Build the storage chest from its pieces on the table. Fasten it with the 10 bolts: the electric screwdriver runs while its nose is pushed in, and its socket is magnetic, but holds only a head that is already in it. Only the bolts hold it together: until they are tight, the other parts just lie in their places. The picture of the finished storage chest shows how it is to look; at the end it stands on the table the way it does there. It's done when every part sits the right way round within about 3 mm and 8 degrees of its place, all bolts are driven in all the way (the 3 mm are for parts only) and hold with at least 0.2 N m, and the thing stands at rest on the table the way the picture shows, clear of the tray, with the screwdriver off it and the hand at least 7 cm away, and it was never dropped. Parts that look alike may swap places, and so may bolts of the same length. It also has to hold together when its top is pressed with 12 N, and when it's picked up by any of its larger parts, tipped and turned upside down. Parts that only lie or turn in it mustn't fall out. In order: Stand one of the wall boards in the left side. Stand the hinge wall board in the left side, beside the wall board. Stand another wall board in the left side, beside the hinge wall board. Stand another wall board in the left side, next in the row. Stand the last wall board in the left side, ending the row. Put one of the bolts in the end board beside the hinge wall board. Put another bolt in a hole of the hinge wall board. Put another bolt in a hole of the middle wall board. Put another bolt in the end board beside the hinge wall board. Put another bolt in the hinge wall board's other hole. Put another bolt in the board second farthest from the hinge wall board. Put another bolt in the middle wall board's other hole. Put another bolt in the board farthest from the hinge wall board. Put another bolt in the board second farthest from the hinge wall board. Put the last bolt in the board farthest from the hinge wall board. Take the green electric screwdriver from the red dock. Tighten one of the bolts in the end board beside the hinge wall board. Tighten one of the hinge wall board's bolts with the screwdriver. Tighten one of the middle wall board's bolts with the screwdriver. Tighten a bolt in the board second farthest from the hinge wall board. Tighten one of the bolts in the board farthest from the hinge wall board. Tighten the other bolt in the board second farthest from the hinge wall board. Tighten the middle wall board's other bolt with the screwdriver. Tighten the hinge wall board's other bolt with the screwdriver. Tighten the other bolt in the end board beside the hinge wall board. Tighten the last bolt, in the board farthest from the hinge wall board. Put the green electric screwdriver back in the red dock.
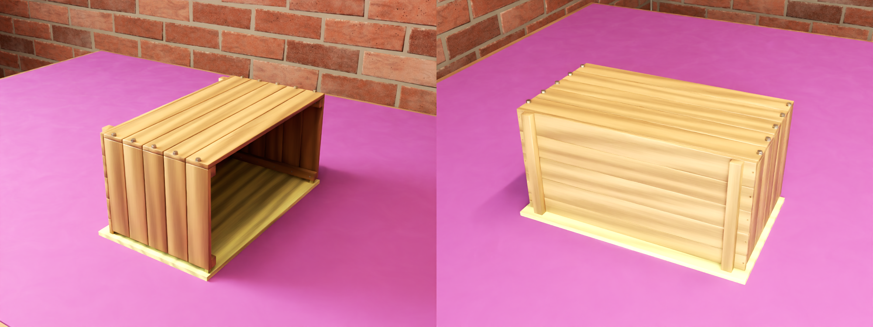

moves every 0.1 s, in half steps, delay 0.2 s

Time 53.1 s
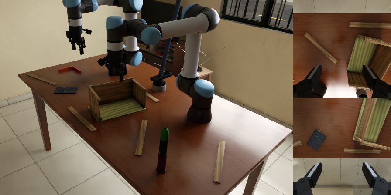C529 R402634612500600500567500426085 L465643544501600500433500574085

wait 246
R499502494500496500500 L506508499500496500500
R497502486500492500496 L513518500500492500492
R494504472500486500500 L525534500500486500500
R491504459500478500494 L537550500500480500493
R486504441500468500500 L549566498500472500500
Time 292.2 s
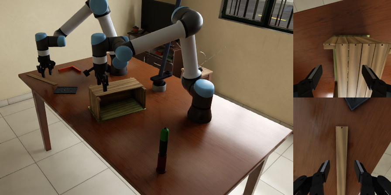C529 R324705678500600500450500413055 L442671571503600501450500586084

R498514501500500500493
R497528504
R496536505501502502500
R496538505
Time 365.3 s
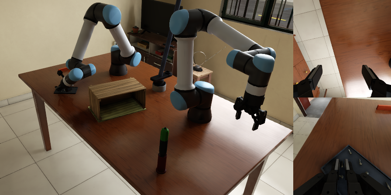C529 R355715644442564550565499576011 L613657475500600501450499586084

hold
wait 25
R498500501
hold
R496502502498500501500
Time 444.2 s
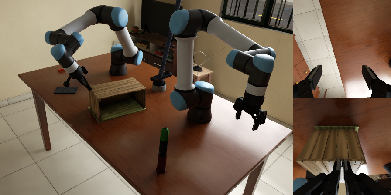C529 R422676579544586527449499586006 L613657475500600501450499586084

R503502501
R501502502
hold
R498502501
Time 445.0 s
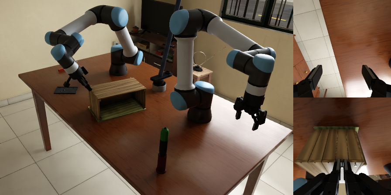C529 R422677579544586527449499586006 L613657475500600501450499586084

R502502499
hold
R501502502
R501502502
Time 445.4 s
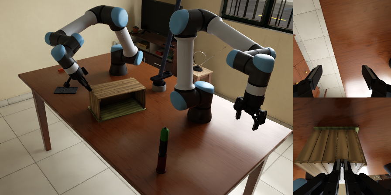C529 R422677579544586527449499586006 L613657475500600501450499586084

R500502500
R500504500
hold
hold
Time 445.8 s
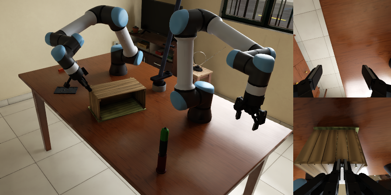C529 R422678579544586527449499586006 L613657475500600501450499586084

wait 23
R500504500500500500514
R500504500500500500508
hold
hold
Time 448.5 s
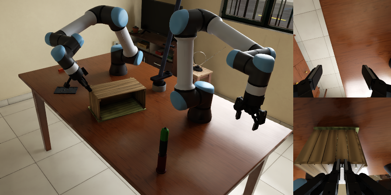C529 R422678579544586527449499586018 L613657475500600501450499586084

hold
hold
hold
hold
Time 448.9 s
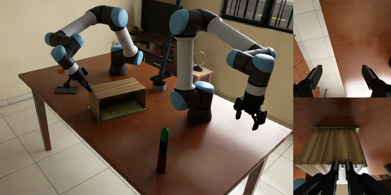C529 R422678579544586527449499586014 L613657475500600501450499586084

hold
hold
hold
hold
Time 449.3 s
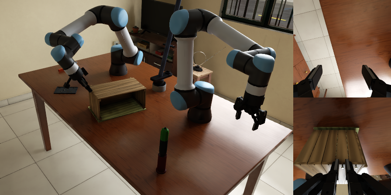C529 R422678579544586527449499586014 L613657475500600501450499586084

hold
hold
hold
hold
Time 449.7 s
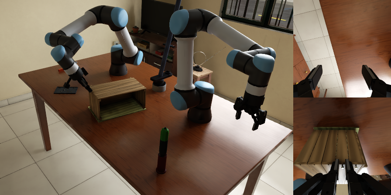C529 R422678579544586527449499586014 L613657475500600501450499586084

hold
hold
hold
hold
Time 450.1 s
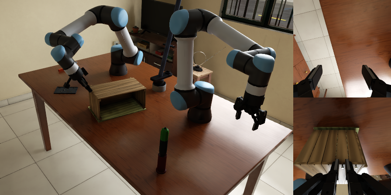C529 R422678579544586527449499586014 L613657475500600501450499586084

hold
hold
hold
hold
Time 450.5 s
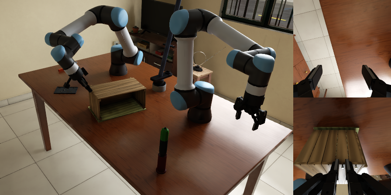C529 R422678579544586527449499586014 L613657475500600501450499586084

hold
hold
hold
hold
hold
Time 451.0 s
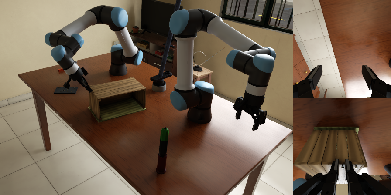C529 R422678579544586527449499586014 L613657475500600501450499586084

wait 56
R500494500
R498484501
R495472507499500503500
R488464516499502507505
R471472534495506516500
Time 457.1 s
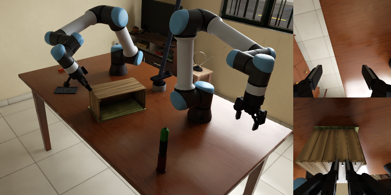C529 R422675579544586526449499586014 L613657475500600501450499586084

R449490557492510527504
R437500573490512535500
R433500578490512540505 L500500500
R432498580491512542500
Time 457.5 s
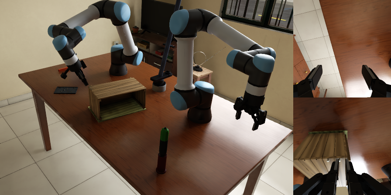C529 R414672588532592521454496589014 L613657475500600501450499586084

R431498581491514542500
R429500582491514542500
R429502582491512542504
R430506584489512542500
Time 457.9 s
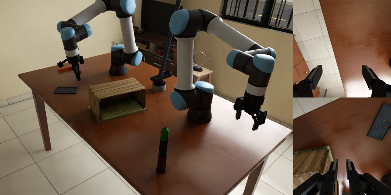C529 R397672608502599511467490594019 L613657475500600501450499586084

R431508583489514542500
R433516582490514544500
R438528575490514544500
R445548566490514544500
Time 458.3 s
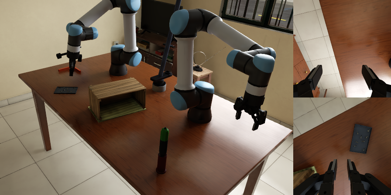C529 R382674626473596504480490597023 L613657475500600501450499586084

R451566556493514545500
R456582549493514545500
R462588543490514544500
R467586539490514540500
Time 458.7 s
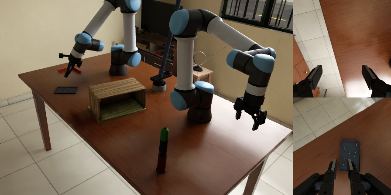C529 R371687638445584502493493599023 L613657475500600501450499586084

R471578534492512536500
R478572526495508528500
R487562518496506518500
R492548511499504510500
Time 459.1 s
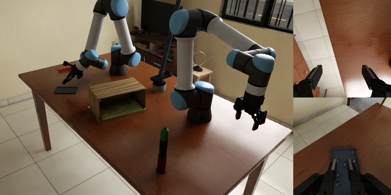C529 R365703646427568502502499600023 L613657475500600501450499586084

R497536504
R500522500
hold
hold
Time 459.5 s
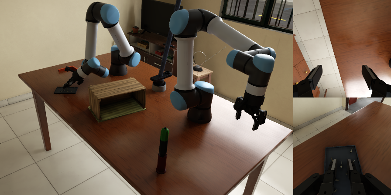C529 R364711647424565503504500600023 L613657475500600501450499586084

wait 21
R498502501500500500493
R496504500
R495506498500500500488
R496508497
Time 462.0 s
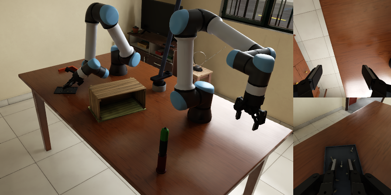C529 R364712647424565503504499600015 L613657475500600501450499586084

R499510498
R499508498
R499506498
R500506500
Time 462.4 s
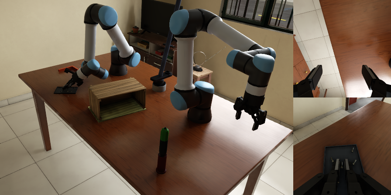C529 R363714647424565503504499600011 L613657475500600501450499586084

R500506500
R500506500
R500500500
hold
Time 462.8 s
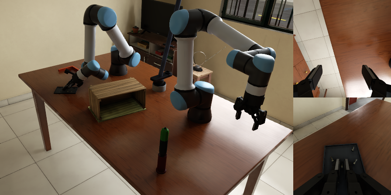C529 R363715646424565503504500600011 L613657475500600501450499586084

hold
hold
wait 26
R500500500500500500503
hold
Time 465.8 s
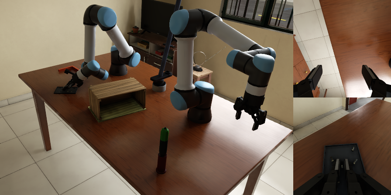C529 R363715646424565503504499600011 L613657475500600501450499586084

R500500500500498500488
hold
hold
hold
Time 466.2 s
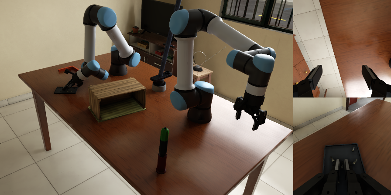C529 R363714646424565502503500600006 L613657475500600501450499586084

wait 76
R500496500
R497486499
R499472498
R503456496501500497500
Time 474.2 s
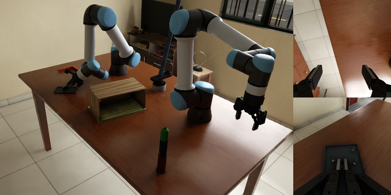C529 R363713646424565502503499600006 L613657475500600501450499586084

R508440489503498489500
R516428480506494481500
R523420471506492474500
R529416466507490467500
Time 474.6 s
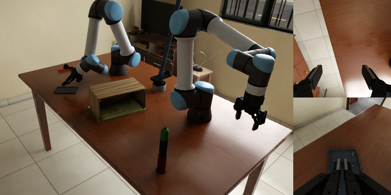C529 R364703645427568503501498600006 L613657475500600501450499586084

R536414462508488464500
R539412458509488463500
R543422454508488461500
R552430444509488458500
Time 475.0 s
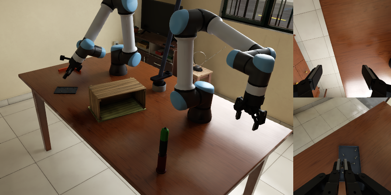C529 R371685637443582502492493599006 L613657475500600501450499586084

R559446438509488458500
R564462429510488460500
R566478421510486460500
R567492418510488460500
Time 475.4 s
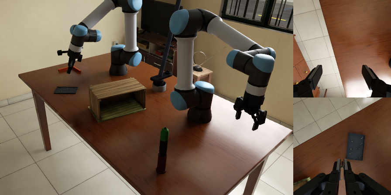C529 R382671624469595504481490598006 L613657475500600501450499586084

R565498419509488463500
R566500416509488463500
R566504416508488461500
R563508420508488461500
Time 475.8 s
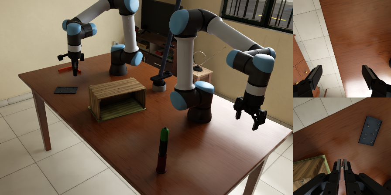C529 R397668607494599510469489594006 L613657475500600501450499586084

R563510420508488461500
R566508421509490463500
R568506420509490463500
R562504418508488464500
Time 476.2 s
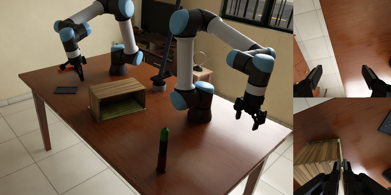C529 R414668587523596518457493590006 L613657475500600501450499586084

R555510426509490466500
R538524449507494476500
R522532470503496485500
R508532486
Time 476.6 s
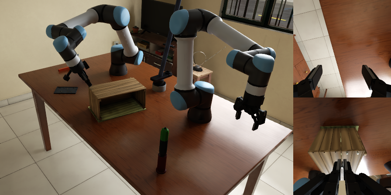C529 R424668574540588525450498587006 L613657475500600501450499586084

R500524496 L500500500
hold
hold
R500500500500500500500
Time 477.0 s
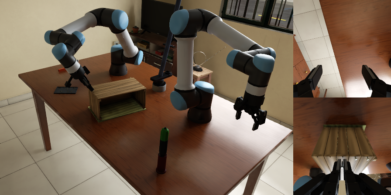C529 R426673571544586526449500586006 L613657475500600501450499586084

L500500500
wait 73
R500502500
R500504500
R500508500
R500508500
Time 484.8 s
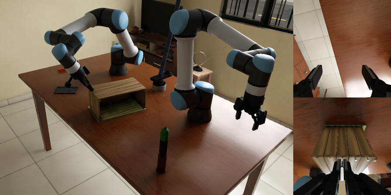C529 R426673571544586526449500586006 L613657475500600501450499586084

R500508500
R500506500
R500506500
R500504500
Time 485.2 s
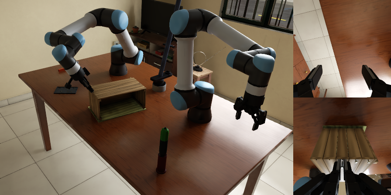C529 R426675571544586526449500586006 L613657475500600501450499586084

R501506502
R501506502
R500506500
R500506500
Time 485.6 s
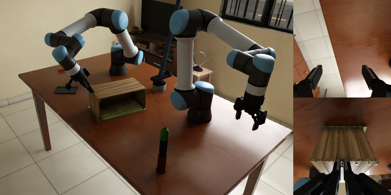C529 R427676571544586526449500586006 L613657475500600501450499586084

R500506500
R500506500
R500506500
hold
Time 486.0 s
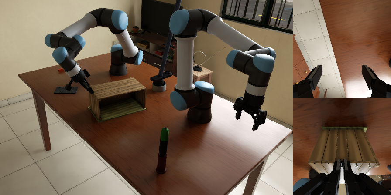C529 R427678571544586526449500586006 L613657475500600501450499586084

R500500500
hold
hold
hold
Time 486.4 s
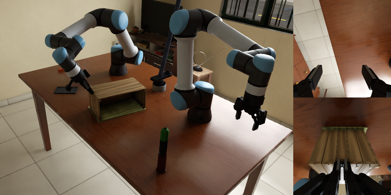C529 R427678571544586526449500586006 L613657475500600501450499586084

hold
hold
hold
hold
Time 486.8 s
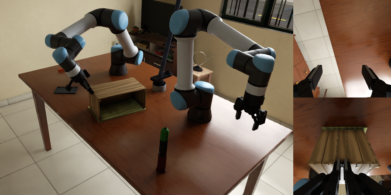C529 R427678571544586526449500586006 L613657475500600501450499586084

hold
hold
hold
hold
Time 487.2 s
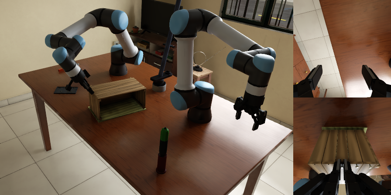C529 R427678571544586526449500586006 L613657475500600501450499586084

hold
hold
hold
hold
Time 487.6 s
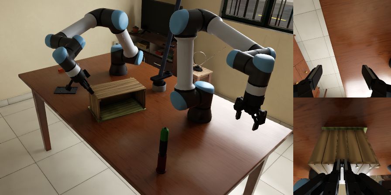C529 R427678571544586526449500586006 L613657475500600501450499586084

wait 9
R500500500500500500514
R500500500500500500508
hold
hold
hold
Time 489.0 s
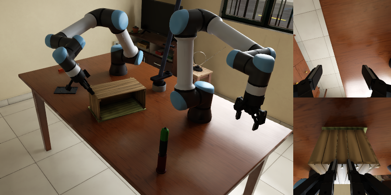C529 R427678571544586526449500586017 L613657475500600501450499586084

hold
hold
hold
hold
